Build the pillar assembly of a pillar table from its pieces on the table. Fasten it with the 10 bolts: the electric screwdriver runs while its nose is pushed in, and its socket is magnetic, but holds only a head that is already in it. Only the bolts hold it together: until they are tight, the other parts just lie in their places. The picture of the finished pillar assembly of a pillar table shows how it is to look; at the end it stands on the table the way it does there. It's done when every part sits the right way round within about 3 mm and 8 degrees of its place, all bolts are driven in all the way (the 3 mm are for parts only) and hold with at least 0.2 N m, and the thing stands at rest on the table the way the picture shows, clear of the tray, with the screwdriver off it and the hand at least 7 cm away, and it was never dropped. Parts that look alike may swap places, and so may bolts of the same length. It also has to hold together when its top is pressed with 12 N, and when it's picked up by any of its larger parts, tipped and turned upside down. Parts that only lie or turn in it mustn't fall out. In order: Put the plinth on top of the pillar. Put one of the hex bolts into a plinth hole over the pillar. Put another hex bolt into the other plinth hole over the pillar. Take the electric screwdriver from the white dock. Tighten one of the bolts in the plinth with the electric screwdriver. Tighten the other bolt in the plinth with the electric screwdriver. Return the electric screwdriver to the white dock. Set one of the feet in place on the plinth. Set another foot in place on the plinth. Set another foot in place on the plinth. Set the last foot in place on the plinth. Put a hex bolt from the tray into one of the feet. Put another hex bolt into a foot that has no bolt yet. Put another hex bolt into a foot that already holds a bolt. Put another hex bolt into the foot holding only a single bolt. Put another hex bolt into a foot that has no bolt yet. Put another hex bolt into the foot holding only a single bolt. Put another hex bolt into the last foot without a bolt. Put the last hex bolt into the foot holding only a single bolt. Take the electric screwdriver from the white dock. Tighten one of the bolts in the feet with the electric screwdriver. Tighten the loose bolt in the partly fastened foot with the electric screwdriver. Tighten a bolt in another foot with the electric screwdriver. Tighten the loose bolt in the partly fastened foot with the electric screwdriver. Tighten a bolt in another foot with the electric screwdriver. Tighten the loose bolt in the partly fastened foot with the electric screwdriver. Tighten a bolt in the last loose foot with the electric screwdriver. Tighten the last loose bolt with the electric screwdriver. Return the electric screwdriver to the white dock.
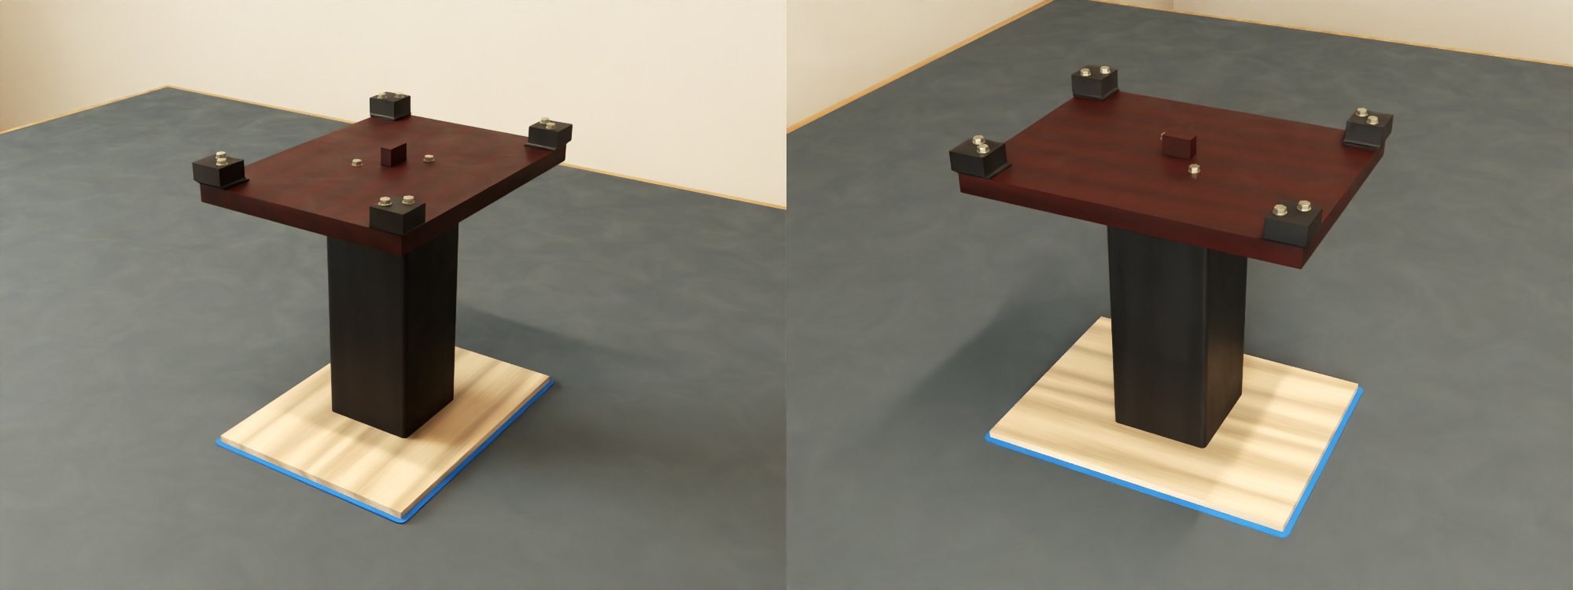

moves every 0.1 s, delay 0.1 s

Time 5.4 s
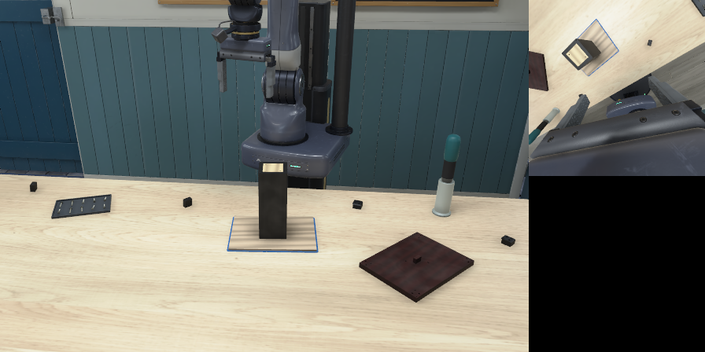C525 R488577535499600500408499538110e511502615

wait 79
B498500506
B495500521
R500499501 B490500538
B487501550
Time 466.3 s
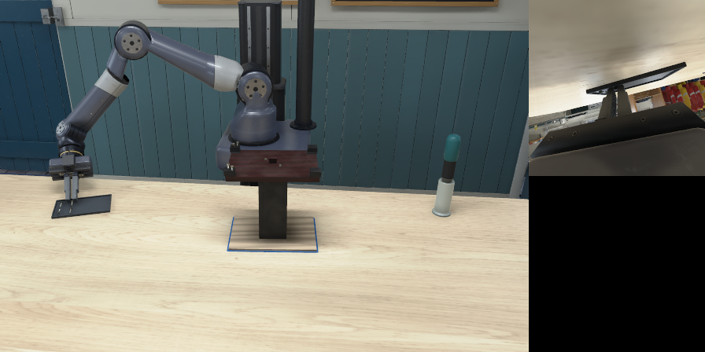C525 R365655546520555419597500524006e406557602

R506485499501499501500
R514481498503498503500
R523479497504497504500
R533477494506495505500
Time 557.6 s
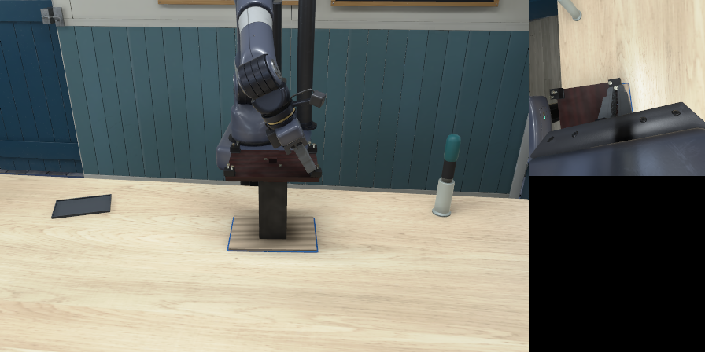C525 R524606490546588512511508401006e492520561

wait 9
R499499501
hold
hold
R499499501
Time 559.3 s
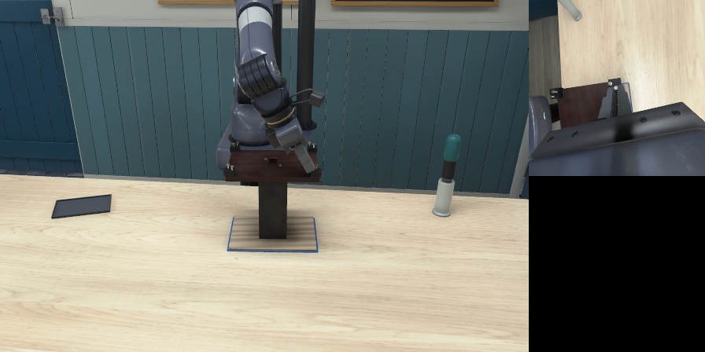C525 R523606490546588512511508401006e492520561

hold
hold
hold
hold
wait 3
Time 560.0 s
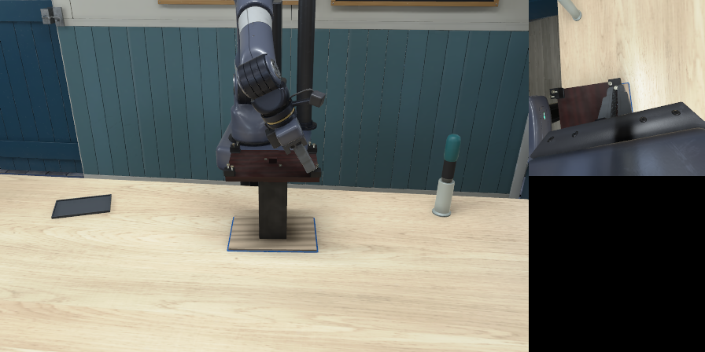C525 R523606490546588512511508401006e492520561

hold
hold
hold
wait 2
R499499501500500500514
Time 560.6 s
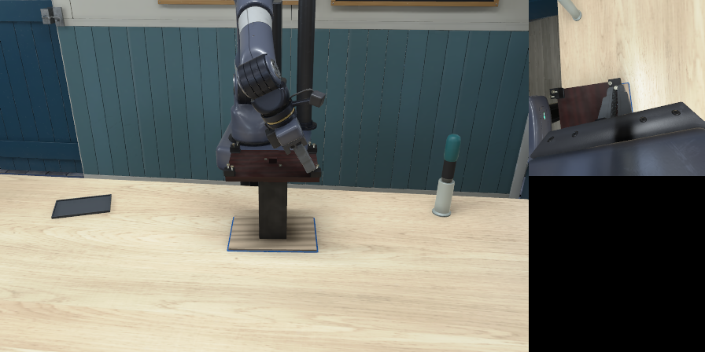C525 R523606490546588512511508401006e492520561

R499499501500500500506
hold
R500499501
hold
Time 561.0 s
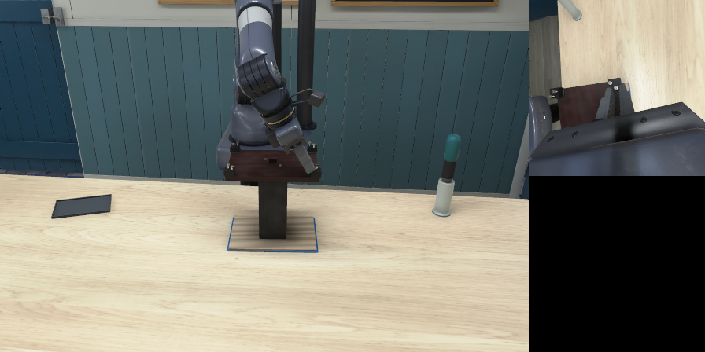C525 R523606490546588512511508401012e492520561

hold
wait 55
R499497501
R499493501
R500488502
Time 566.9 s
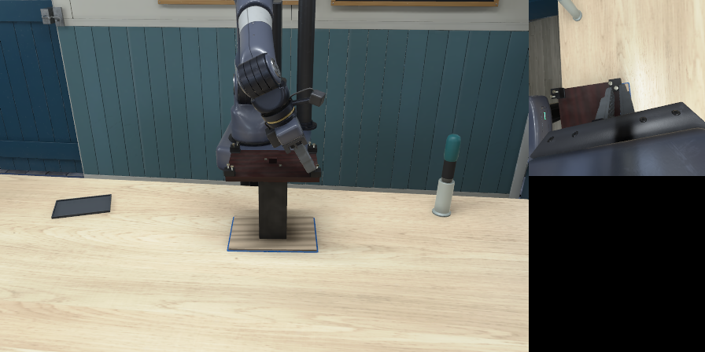C525 R523605490546588512511508401012e492520561

R502485504499500501500
R510487507499500502500
R519490511499500503540
R531494516499500505540
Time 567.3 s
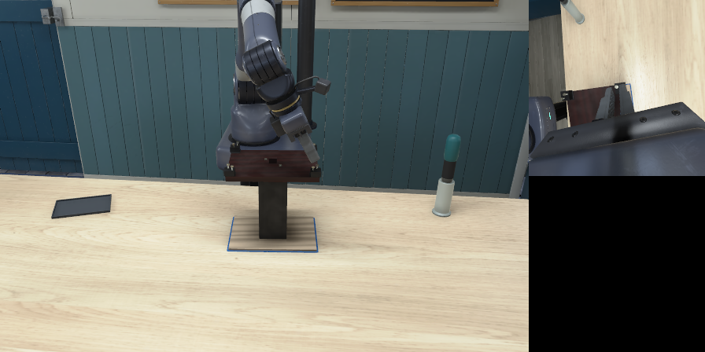C525 R527600492544589511510507401012e493518564

R540497520499500506540
R546499522498500507500
R547502522498501507500
R547502523499501507500
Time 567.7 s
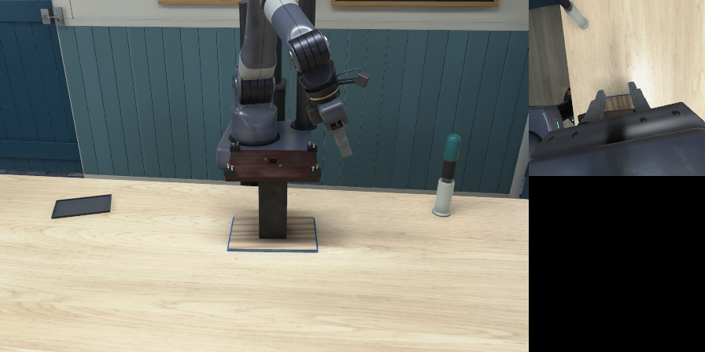C525 R545599500535593508509505401048e500514571

R547501524499500507500
R546500523498500507500
R546500523498500507500
R546502524499500506500
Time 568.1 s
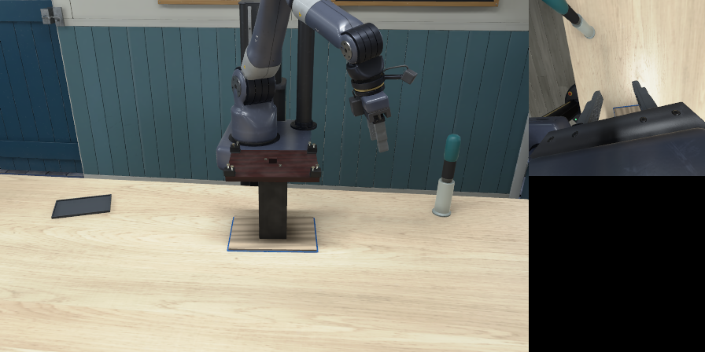C525 R566600510524597506508504400056e510514575

R546503524499500506500
R546502524498500507500
R547501524498500507500
R547500525499500507500
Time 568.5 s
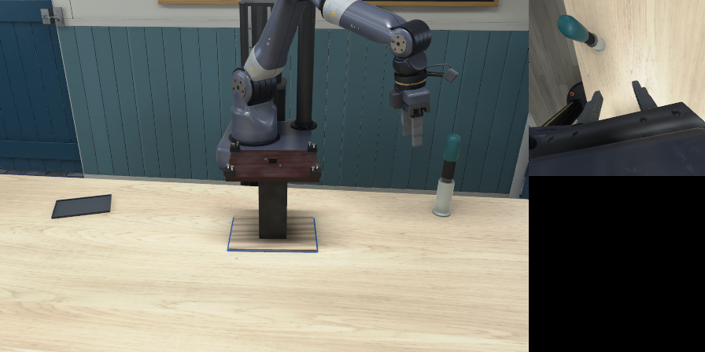C525 R587601521514599503508502400056e522517578

R546500525499501506500
R543502523498501506500
R539504520498500506500
R529506515499500504500
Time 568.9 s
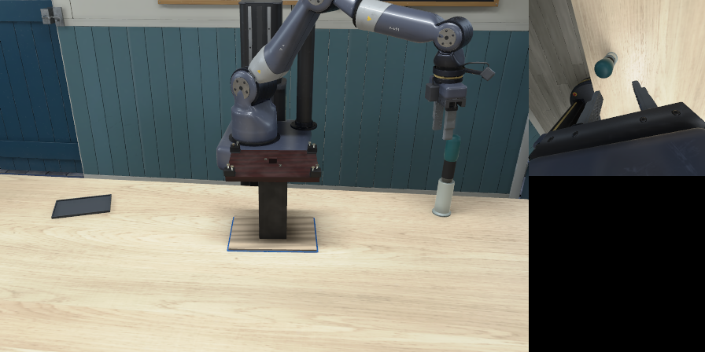C525 R608602531503600500506500400056e536524579

R518506511500500502500
R509506506500500501500
R503506501
hold
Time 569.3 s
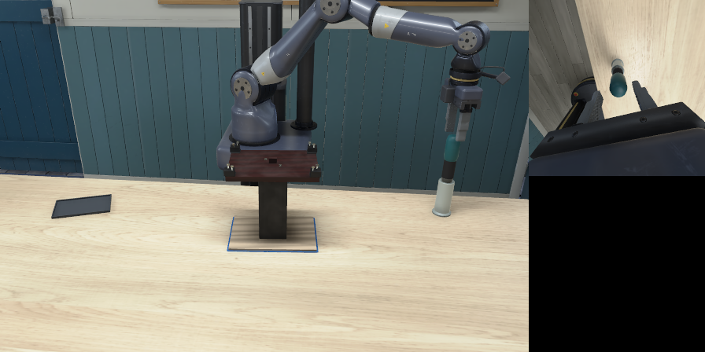C525 R615605535500600500506500400056e544530580

R499500500
hold
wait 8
R499504500
R498511500
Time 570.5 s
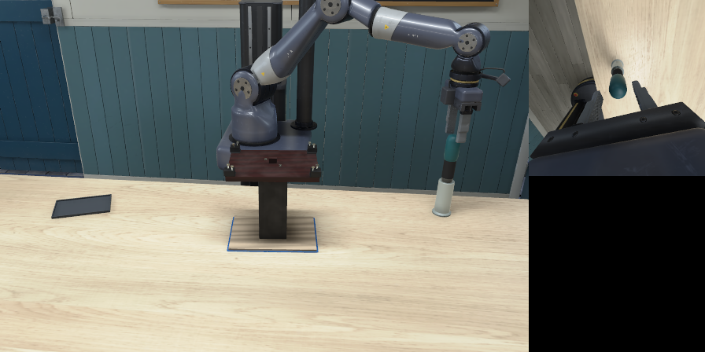C525 R615605534500600500506500400056e545530579

R498519500
R499524500
R499524500
R499521500
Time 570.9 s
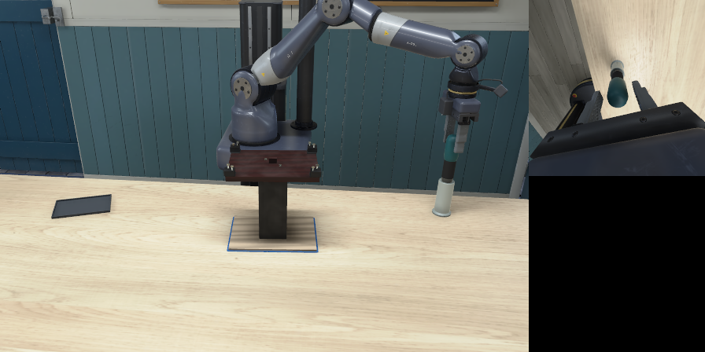C525 R615613534500600500506500400056e546532579

R499516499
R499511499
R498506500
hold
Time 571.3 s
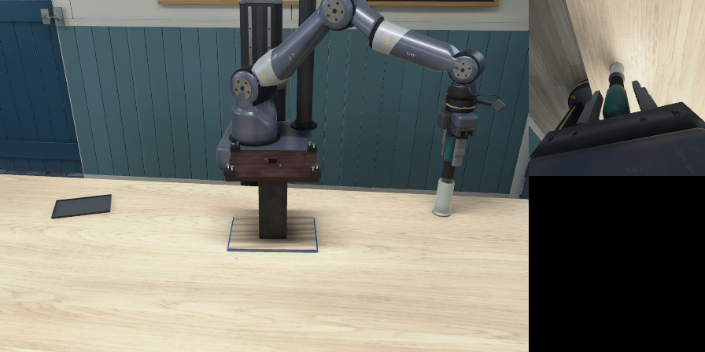C525 R615621534500600500506500400056e547534577

hold
R499499500500500500460
R499499500500500500460
R499499501500500500460
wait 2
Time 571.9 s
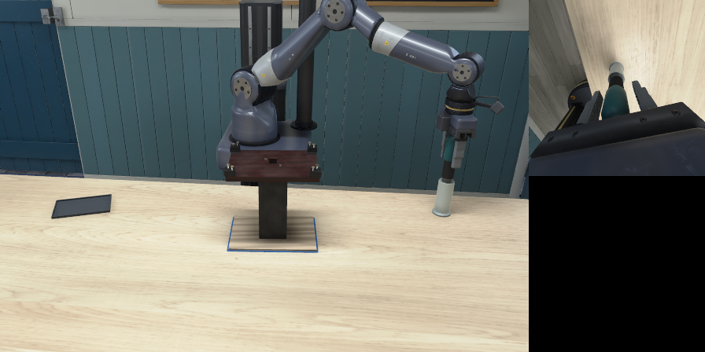C525 R615622534500600500506500400056e547534577

R500500500500500500460
R500500500500500500461
hold
hold
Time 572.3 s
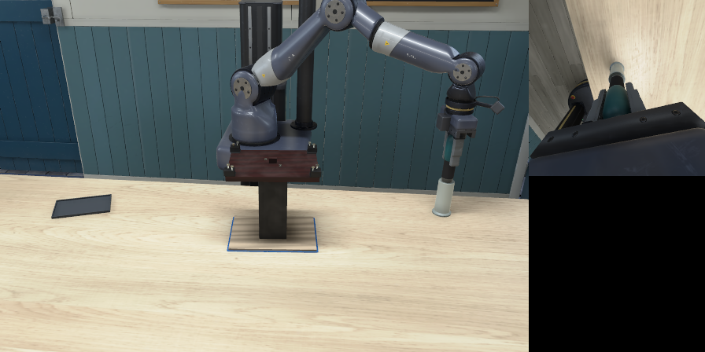C525 R615621534500600500506500400035e547535577

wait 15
R499497500
R499494500
R498486500
R498477500
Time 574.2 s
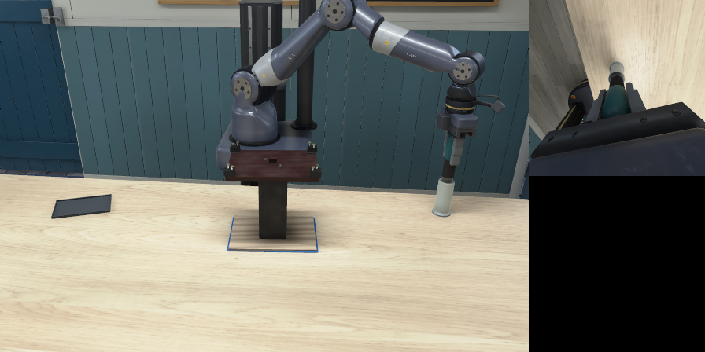C525 R615620534500600500506500400035e547534577

R499468501
R500463502
R500462502
R499461501
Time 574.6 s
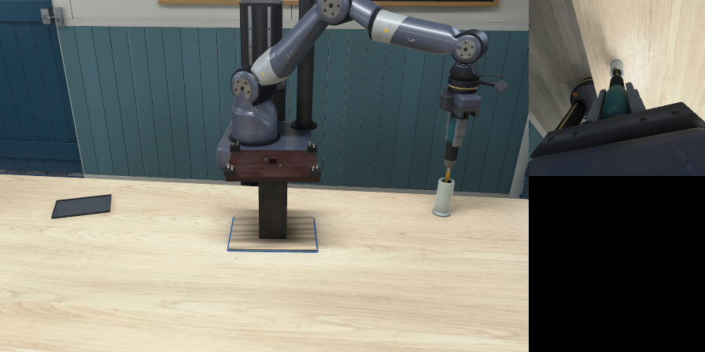C525 R615607534500600500506500400035e545531579

R497463499500499500500
R494467497
R488469494
R479473490
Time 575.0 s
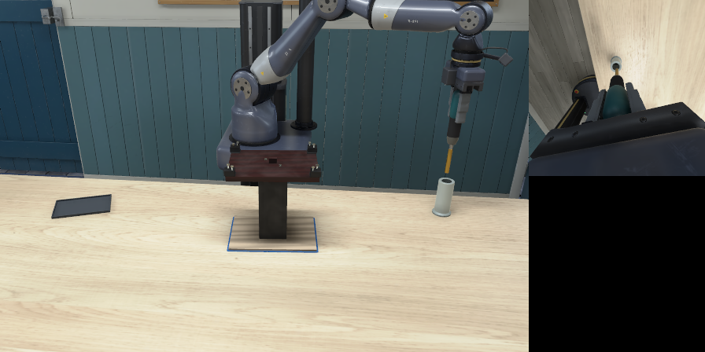C525 R613592533500600500507500400035e543529580

R468477485
R460480482
R455482480499500499500
R455485480
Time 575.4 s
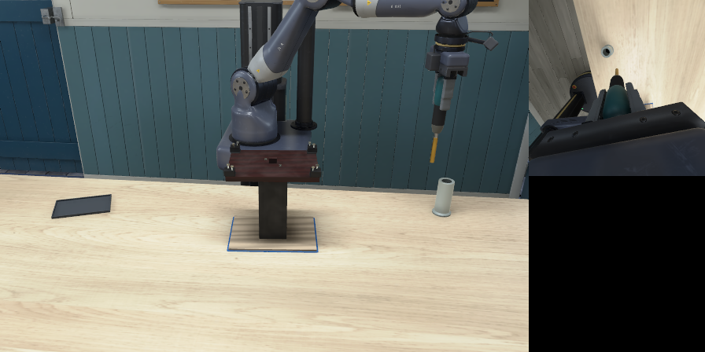C525 R599582526500600500507500400035e534522580

R457485481
R458485481
R457485481
R457485481
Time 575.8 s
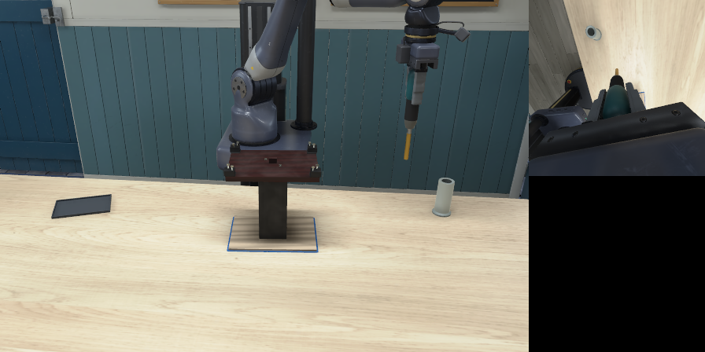C525 R580576517501600500507500400035e523516580

R457485480
R457485479499500500500
R456486479
R455485479
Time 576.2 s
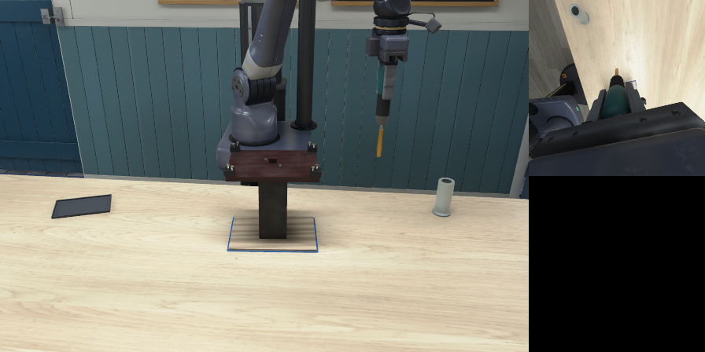C525 R561571508501600499507499400035e514513579

R456484478499500499500
R458483478
R460484481
R463486484
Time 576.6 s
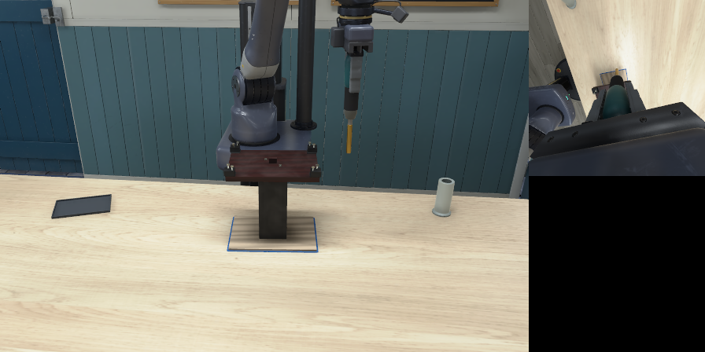C525 R542564498502600499507499400035e507513576

R468490487
R476495491
R485498495
R493500499
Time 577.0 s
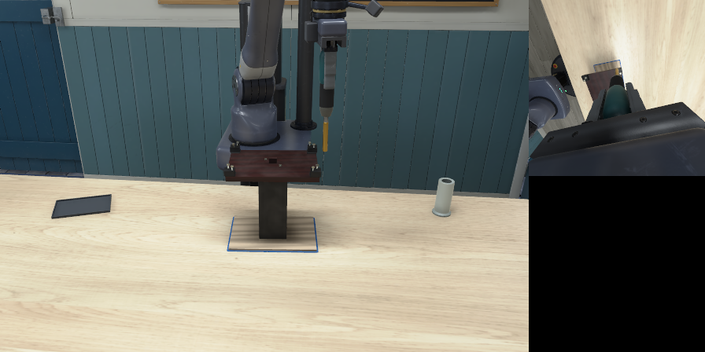C525 R530561493502600499507499400035e503513573

R497501501
hold
hold
hold
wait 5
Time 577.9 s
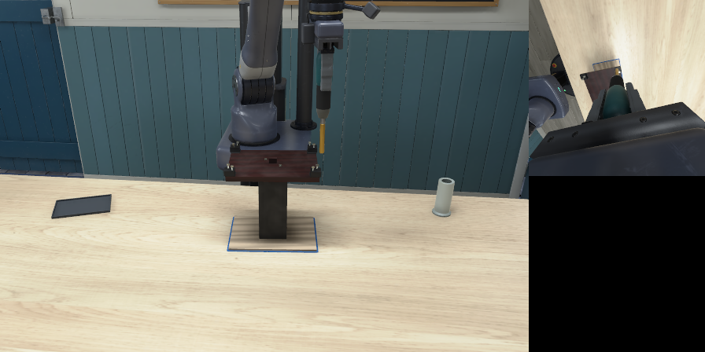C525 R529562492501600499507499400035e502513573

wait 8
R497501502
R494506503
R493510503
R495512503
R497510503
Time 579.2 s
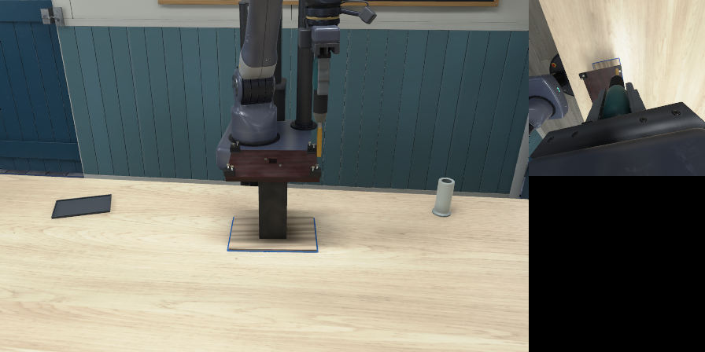C525 R527565493501600499507499400035e501512574

R498505502
hold
R499499501
hold
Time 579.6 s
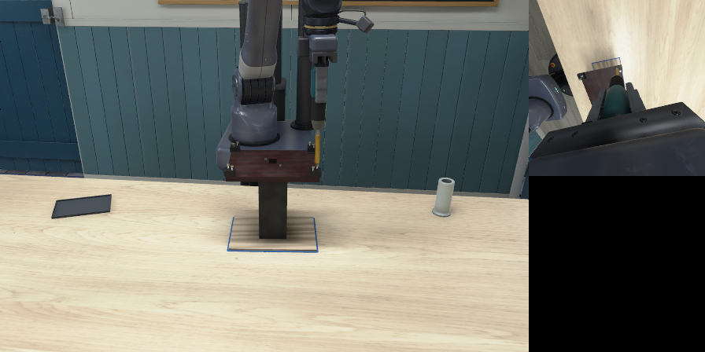C525 R526568493501600499507499400035e501512575

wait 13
R499499501
hold
R499499501
hold
hold
hold
hold
hold
hold
hold
hold
hold
hold
hold
hold
R499499501
R499501501
R499502501
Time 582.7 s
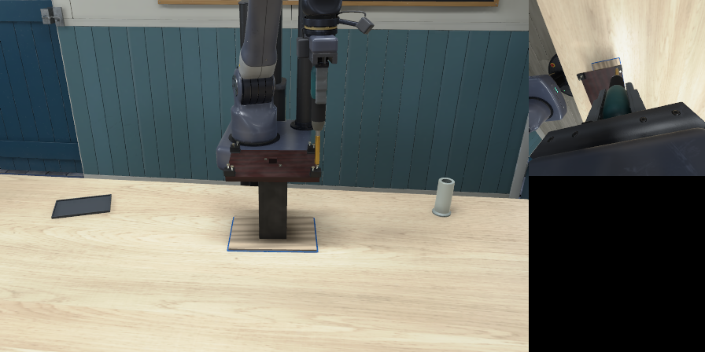C525 R527569493501600499507499400035e501512575

R499502501
R499504501
R499504500
R499503500
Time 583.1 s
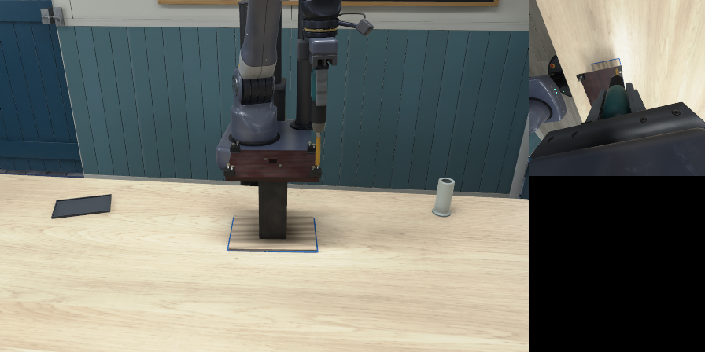C525 R527570493502600498507498400035e501512575

hold
R499503502
hold
hold
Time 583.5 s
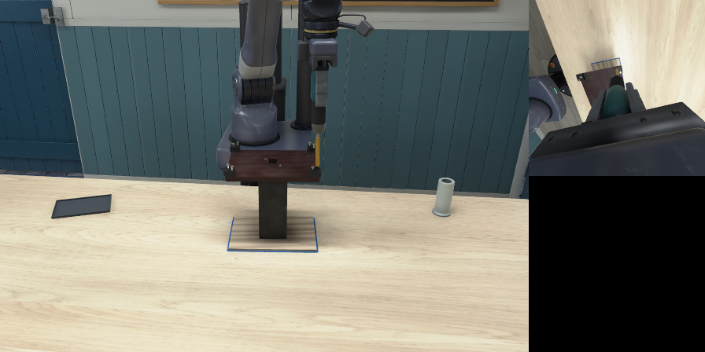C525 R527570493501600499507499400035e501512575

hold
hold
hold
hold
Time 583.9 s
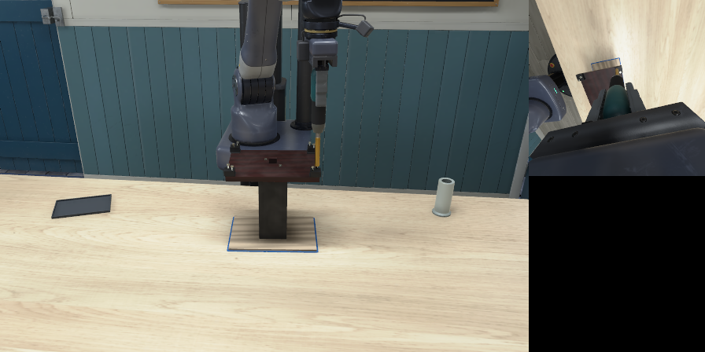C525 R527570493501600499507498400035e501512575

hold
hold
hold
hold
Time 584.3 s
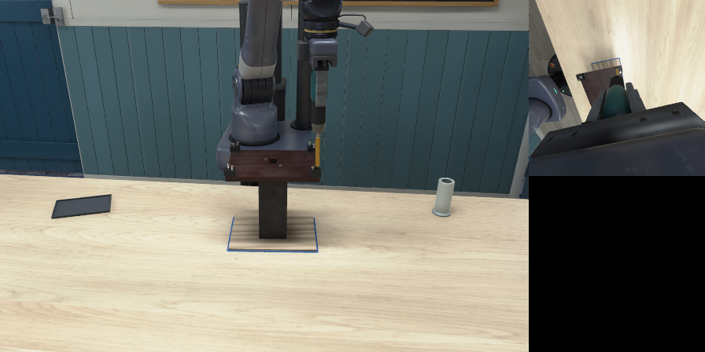C525 R527570493501600499507498400035e501512575

hold
R499503501
R499504501
hold
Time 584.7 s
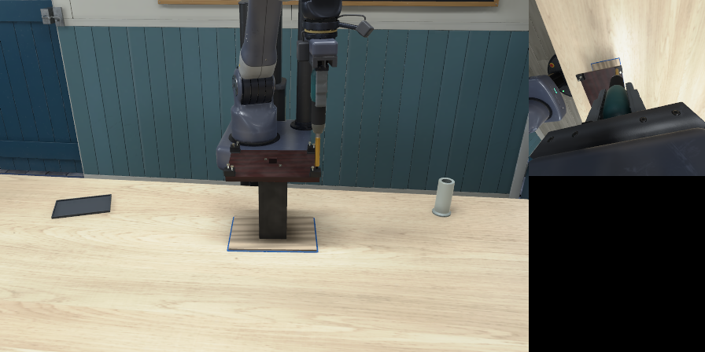C525 R527570493501600498507498400035e501512575

hold
hold
R499503500
hold
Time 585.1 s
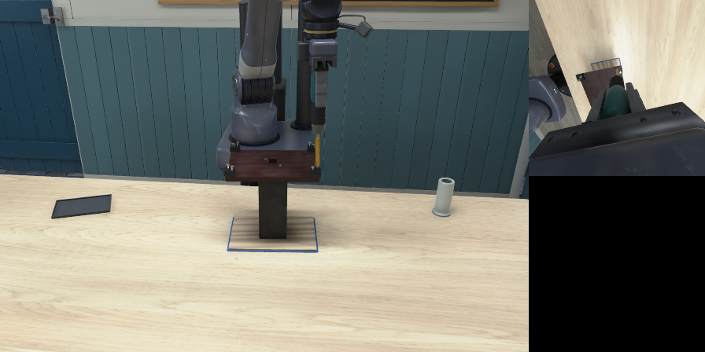C525 R527571493501600498507498400035e501512575

hold
hold
hold
hold
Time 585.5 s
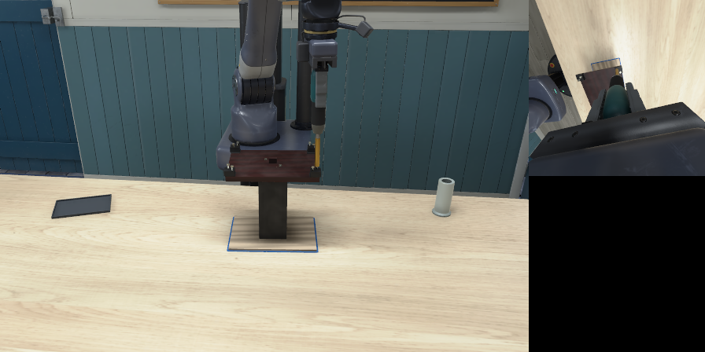C525 R526571493501600499507499400035e501512575

R499503501
hold
hold
R499503501
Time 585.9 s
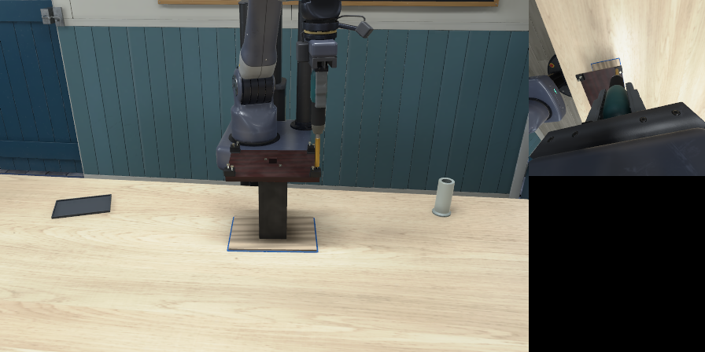C525 R526571493502600498507498400035e501512575

R499504501
hold
R499503500
hold
